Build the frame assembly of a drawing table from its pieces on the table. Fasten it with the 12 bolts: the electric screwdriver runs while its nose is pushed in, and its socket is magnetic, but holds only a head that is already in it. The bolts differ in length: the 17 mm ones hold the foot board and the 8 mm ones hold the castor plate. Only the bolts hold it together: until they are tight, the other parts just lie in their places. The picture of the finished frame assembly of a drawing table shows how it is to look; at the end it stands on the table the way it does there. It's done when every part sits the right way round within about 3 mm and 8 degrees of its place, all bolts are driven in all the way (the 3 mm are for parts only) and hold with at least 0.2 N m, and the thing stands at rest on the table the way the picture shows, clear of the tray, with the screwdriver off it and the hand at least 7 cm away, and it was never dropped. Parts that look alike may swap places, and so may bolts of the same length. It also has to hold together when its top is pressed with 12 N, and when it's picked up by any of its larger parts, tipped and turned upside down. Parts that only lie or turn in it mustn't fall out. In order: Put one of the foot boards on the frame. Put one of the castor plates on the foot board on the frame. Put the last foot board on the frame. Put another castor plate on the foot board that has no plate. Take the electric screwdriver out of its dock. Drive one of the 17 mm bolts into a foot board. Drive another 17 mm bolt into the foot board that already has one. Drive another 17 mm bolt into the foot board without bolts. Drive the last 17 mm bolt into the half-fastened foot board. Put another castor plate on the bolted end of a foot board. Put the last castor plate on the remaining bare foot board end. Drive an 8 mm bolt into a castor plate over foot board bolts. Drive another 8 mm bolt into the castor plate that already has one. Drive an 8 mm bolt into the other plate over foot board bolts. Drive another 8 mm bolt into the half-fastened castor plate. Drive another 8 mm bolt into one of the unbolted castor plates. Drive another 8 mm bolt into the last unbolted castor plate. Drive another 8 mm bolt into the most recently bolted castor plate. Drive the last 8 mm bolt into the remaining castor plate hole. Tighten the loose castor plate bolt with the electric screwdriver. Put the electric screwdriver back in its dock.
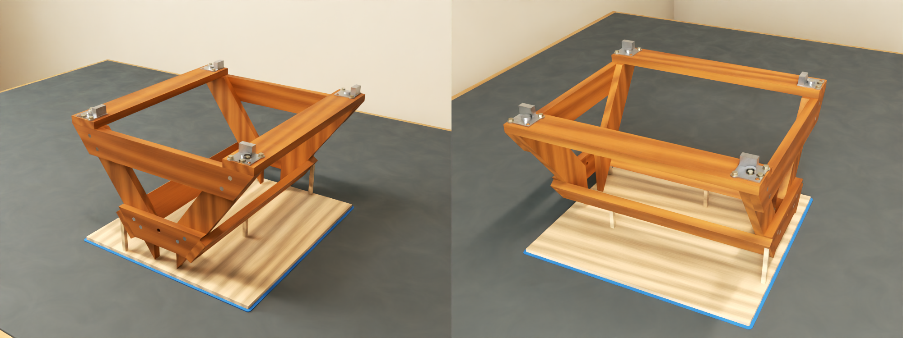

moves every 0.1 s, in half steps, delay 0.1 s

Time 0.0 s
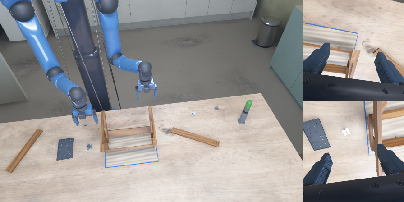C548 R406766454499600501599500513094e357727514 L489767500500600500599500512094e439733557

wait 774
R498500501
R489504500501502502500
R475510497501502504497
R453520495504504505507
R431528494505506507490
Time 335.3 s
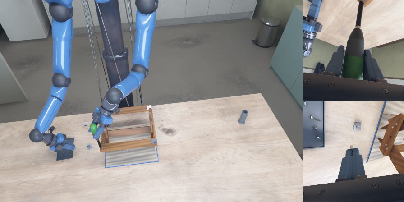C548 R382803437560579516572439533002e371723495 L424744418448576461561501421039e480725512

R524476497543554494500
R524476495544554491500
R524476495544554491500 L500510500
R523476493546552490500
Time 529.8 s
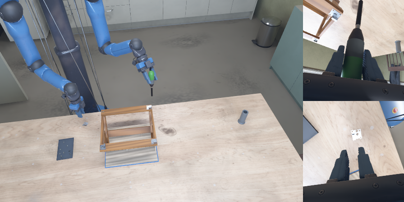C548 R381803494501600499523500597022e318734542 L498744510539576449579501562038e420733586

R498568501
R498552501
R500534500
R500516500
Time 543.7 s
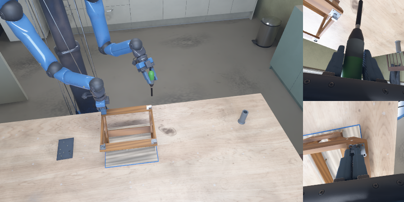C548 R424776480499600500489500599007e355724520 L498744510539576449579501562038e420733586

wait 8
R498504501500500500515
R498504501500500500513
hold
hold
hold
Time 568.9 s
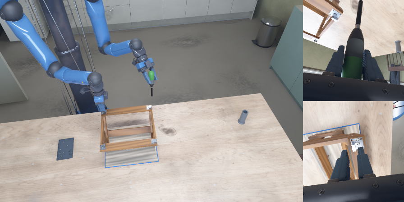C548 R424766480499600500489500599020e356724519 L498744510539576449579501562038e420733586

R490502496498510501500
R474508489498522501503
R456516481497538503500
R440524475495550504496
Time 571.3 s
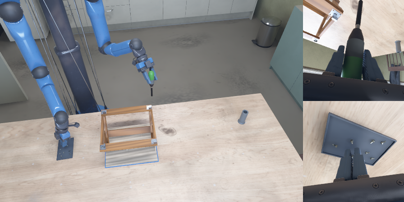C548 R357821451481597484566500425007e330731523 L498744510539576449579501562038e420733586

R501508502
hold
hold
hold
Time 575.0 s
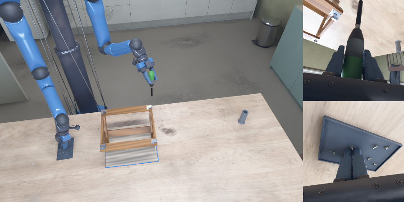C548 R357825450481597483567500425007e331731522 L498744510539576449579501562038e420733586

R500502500500500500493
hold
hold
hold
hold
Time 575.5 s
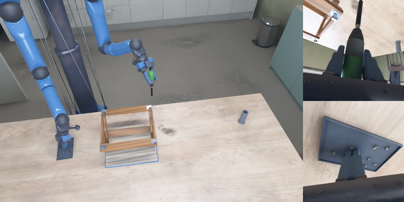C548 R357825450481597483567500425002e331731522 L498744510539576449579501562038e420733586

hold
hold
hold
hold
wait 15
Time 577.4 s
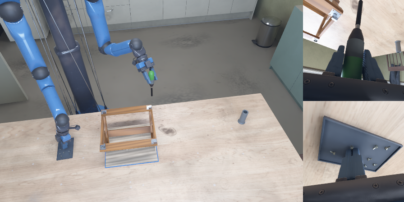C548 R357825450481597483567500425002e331731522 L498744510539576449579501562038e420733586

hold
hold
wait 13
R500498500 L497498499
R499490498 L491494493500504500500
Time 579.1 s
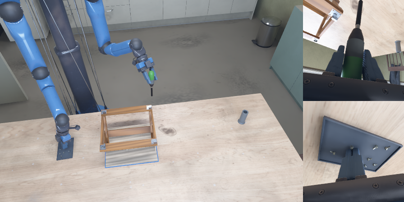C548 R357825450481597483567500425002e331731522 L498744510539576449579501562038e420733586

R502478499501500497500 L480490482497508499500
R513464501509504490500 L461484468497514499500
R530456501518508480500 L443480456497520499500
R552454496528510467500 L431478446496524500500
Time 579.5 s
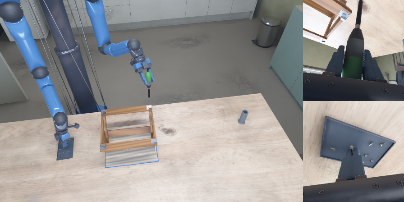C548 R360817450489599489564499423002e330731522 L490741503534575444585501553038e420733586

R569454496536510455500 L421478439496528500500
R578450495539510447500 L416480437497530499500
R579444494540510445500 L413482438498530501500
R579438494538508446500 L412484443497530503500
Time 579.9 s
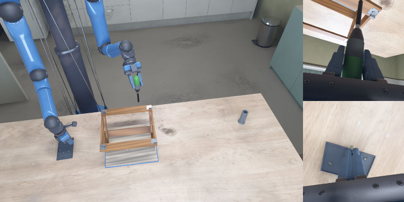C548 R377807449526595516558499418002e332728511 L472737490522574436594502534038e420733584

R578434495538508446500 L413488445499530503500
R578430496536510445500 L413492445498530501500
R576430495535510447500 L412496443500530500500
R565438495531510453500 L410498442501530502500
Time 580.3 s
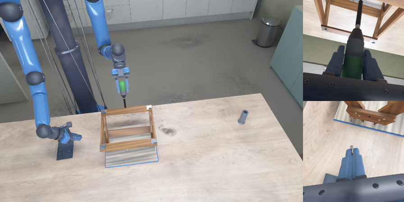C548 R395790448565566538551499414002e334722498 L450735476504574433600503509038e420733579

R552448494524510462500 L411498441501530504500
R535464495516508476500 L412502443503528503500
R520478496509504485500 L412502443503526501500
R509490501 L413500445502526499500
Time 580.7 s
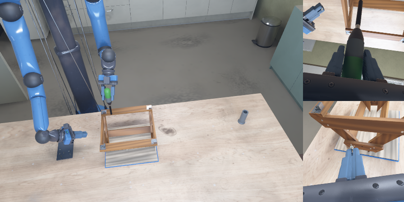C548 R402783447576550540547500412002e335718492 L431736463490575435599504489038e421731570

L413500445502526499500
L413498445502526499500
R498500501502500499500 L415498444502524499500
L417500445501522497500
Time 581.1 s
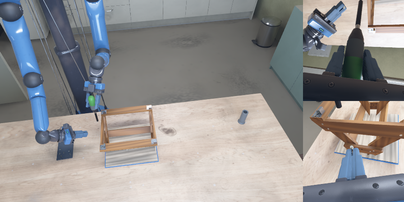C548 R402783447577550541547500412002e336718491 L411736450479577439595503470038e419728559

L427506452499520496500
L450520468497514499500
L475532486498506501500
L492532497
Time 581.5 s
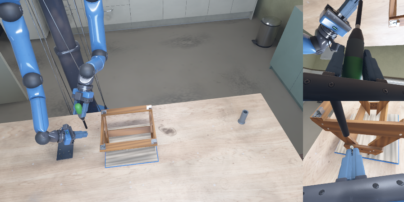C548 R402783447577549541547500412002e336718491 L402741444474576441593502462038e416726553

L501524502
R501498502 L501510504
R500498500 L501502502
hold
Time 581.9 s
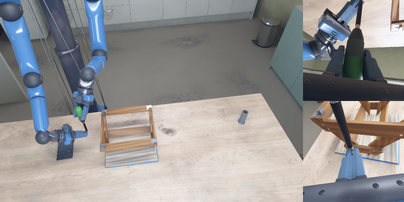C548 R402783447577550541547500412002e336718491 L402744444474576440593502462038e416727555

hold
hold
hold
hold
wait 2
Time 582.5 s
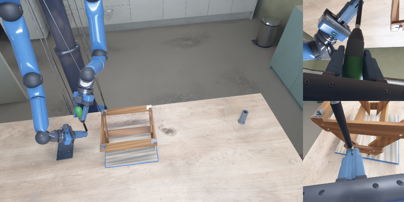C548 R402783447577550541547500412002e336718491 L402744444474576441593502462038e416727555

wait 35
L501496497
hold
L502498499
L500500500
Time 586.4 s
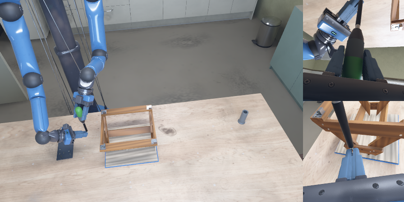C548 R402783447577550541547500412002e336718491 L402744444474576441593502462038e416726554

hold
L499500503
hold
hold
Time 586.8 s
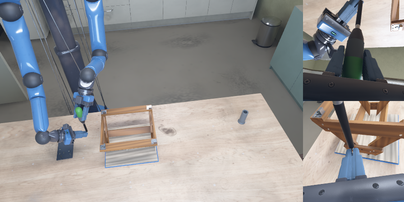C548 R402783447577550541547500412002e336718491 L402745444474576441593502462038e416727554

L501500502
hold
L499500503
L499500503500504500500
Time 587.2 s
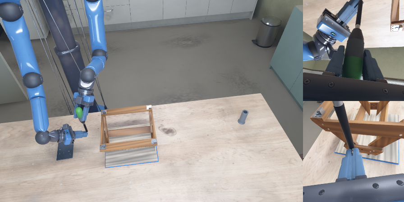C548 R402783447577550541547500412002e336718491 L402745444475576440593501462038e416727555

L499500503500510500500
L499498503502514499500
L497498503502514499500
L499498503500512500500
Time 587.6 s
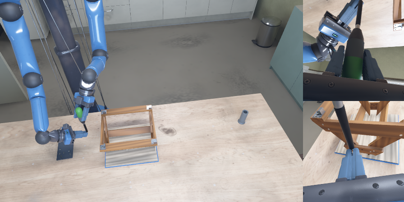C548 R402783447577550541547500412002e336718491 L402746444469576443588501453038e417726554

hold
hold
hold
hold
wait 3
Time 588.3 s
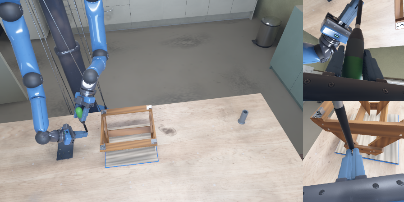C548 R402783447577550541547500412002e336718491 L402746444468576443588501452038e417726553

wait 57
R500500500500500500514
R500500500500500500507
hold
hold
hold
